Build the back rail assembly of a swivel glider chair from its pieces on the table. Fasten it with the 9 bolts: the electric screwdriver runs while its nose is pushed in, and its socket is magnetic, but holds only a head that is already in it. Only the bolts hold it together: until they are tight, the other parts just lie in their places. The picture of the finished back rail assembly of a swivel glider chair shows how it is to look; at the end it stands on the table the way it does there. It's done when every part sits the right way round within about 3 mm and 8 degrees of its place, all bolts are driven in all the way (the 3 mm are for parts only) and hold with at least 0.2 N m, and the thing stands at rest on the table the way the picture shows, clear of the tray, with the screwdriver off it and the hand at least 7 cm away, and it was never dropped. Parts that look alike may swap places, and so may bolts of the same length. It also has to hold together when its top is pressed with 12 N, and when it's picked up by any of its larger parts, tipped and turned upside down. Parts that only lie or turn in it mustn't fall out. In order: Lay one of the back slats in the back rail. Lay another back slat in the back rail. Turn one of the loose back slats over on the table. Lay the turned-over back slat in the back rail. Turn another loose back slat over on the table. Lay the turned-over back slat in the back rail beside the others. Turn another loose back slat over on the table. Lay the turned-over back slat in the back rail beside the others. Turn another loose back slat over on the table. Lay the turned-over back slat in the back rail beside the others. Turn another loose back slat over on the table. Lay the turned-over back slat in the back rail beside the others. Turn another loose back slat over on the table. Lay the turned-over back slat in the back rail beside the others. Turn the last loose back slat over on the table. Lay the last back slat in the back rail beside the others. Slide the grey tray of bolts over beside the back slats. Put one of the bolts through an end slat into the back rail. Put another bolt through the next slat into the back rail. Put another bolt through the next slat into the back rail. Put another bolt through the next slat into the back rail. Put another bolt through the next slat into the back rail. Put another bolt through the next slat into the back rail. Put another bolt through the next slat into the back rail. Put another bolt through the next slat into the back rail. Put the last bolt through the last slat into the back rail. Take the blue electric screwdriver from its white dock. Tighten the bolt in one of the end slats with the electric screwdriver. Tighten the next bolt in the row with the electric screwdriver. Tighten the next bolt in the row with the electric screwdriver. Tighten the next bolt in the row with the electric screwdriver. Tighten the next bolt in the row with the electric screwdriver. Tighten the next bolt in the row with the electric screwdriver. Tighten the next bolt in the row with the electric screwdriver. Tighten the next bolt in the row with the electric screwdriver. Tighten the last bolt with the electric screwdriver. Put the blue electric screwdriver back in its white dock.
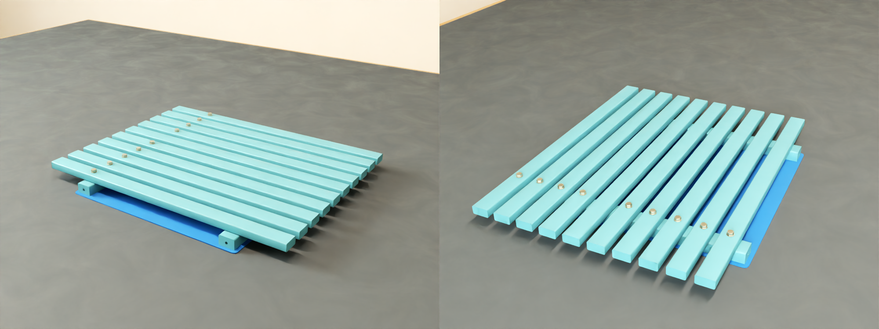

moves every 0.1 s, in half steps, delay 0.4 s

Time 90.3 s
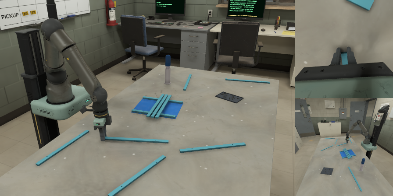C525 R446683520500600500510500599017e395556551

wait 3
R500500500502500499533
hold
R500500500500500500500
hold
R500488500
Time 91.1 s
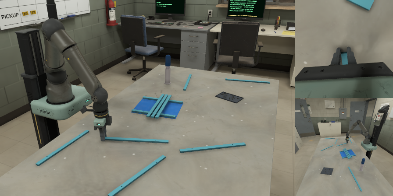C525 R446683520500600500510500599017e395556551

R503468501
R523452499
R553448493
R578454491
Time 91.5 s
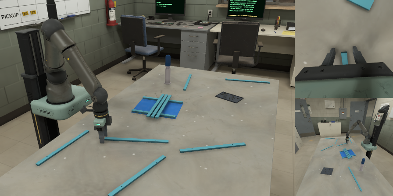C525 R446683520500600500510500599050e395556551

R591468492e537522490
R597480491
R600490489
R602496490
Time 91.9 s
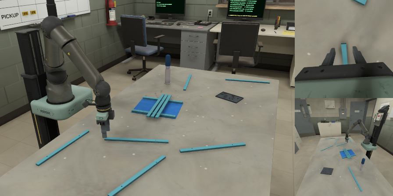C525 R452674519500600500510500599050e395553554

R599500490
R599502490
R600504489
R599504490
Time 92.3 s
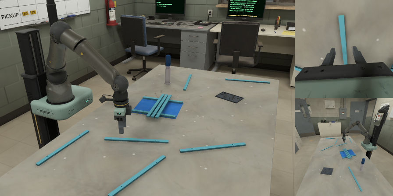C525 R473668517500600500510500599050e405560551

R594504490
R583504491
R562504492
R538502496
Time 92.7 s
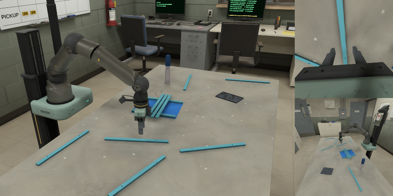C525 R496669515500600501510499599050e420573549

R518500498
hold
hold
hold
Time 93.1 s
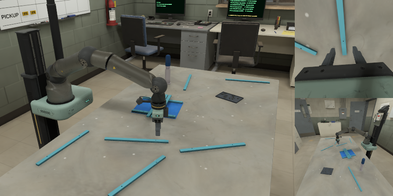C525 R513669513500600501510499599050e434589550

hold
hold
hold
hold
hold
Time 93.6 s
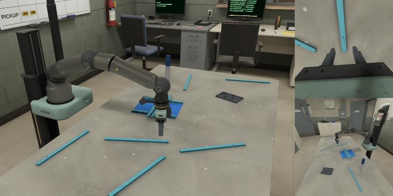C525 R516669513500600500510500599050e436591551

hold
R488508501
R471520503
R453532502e465468483
R443540504
R453540502
R475538502500502500500
R491530501
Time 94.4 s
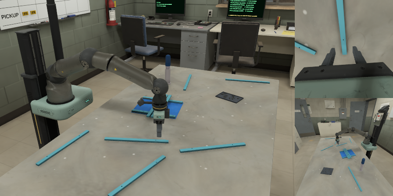C525 R512672513500600500510500599050e434588550

R498518501
R499508503
hold
R500500500
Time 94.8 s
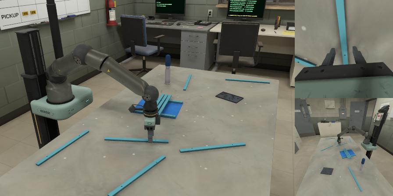C525 R503680514500600500511500599050e428584547

R502500499500500500461
hold
R500500500
hold
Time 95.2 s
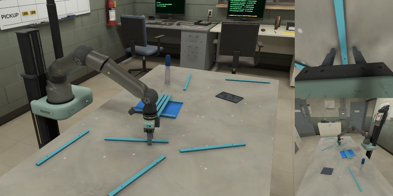C525 R503683514500600500511500599050e428584546

hold
hold
hold
hold
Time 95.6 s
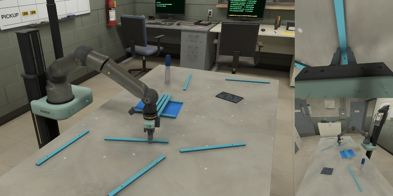C525 R503683514500600500511500599017e428585546

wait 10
R500488500
R499466503500498500500
R508452523500492500500
R520454556500480500500
R530464578500472500500
R533474589500468500500
R533482593500466500500
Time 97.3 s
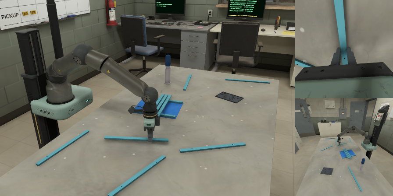C525 R503680514500600500510500599017e427583547

R533488596501464502500e516492528
R534492595501464502500
R533498596500466500500
R534498598500466500500
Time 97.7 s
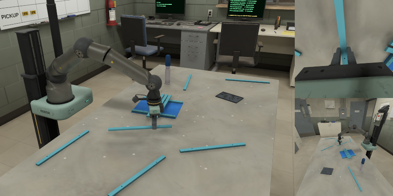C525 R509671530501600500491500600017e429576554

R535498597502466499500
R534500595502466499500
R534500595499466498500
R535502597500466500500e529518533
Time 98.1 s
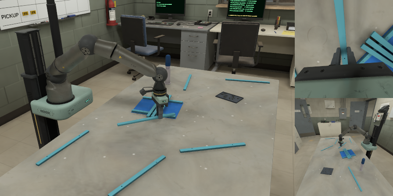C525 R516670551500600500464500593017e433575561

R534504595500466500500
R533504593500464500500
R533504596500464500500
R534506595500466500500
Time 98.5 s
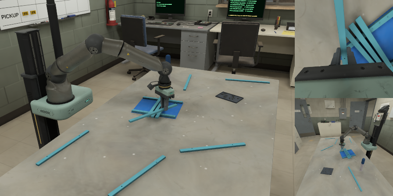C525 R524669573501600500441500580017e440576569

R534508590502468499500
R530508578502472499500
R524508561499478498500
R513506542499486498500
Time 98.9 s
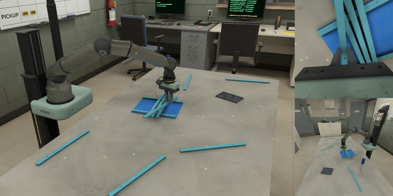C525 R531670594500600501421500561017e447582578

hold
hold
hold
hold
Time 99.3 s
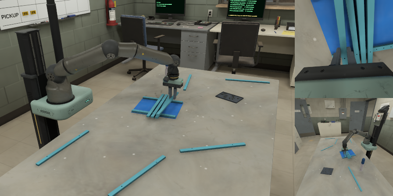C525 R538672612501600501409500542017e454589588

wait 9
R500506500
R503520501
R503530501
R500528500
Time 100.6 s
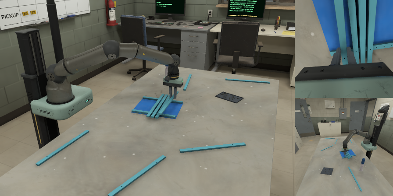C525 R538672614501600501409501540017e454589589

R499520498e504514492
R499514498
R500510500
R500504500
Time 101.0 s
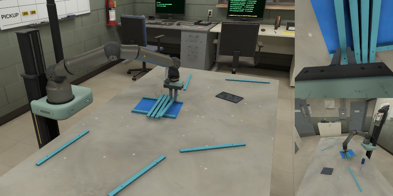C525 R539677614501600501409500540017e455591589

hold
hold
hold
hold
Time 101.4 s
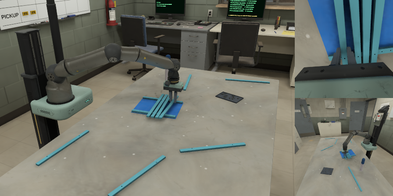C525 R539680614501600500408501540017e456593588

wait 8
R500500500500500500514
R500500500500500500508
R500498500
R500486500
R498476501501498502500
R489478505505494511500
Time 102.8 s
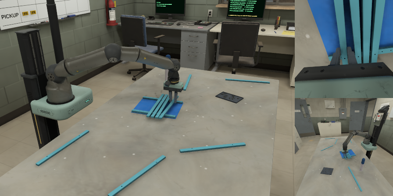C525 R539680614501600501408501540031e456593588

R481488508506492520540
R486496507506496516540
R495498503502498506537
hold
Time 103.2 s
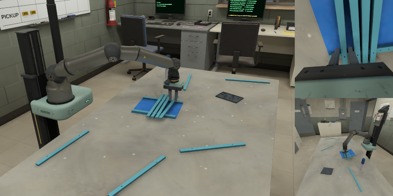C525 R539677614501600501408500540025e456592588

R498502501501500502500
R488504503504496509500
R478506507505492518500
R484510506504494514500
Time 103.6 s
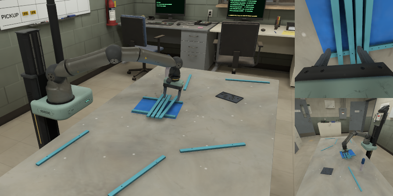C525 R536675615490599504407489536076e457595589

R494512502
R498508501
hold
R500500500
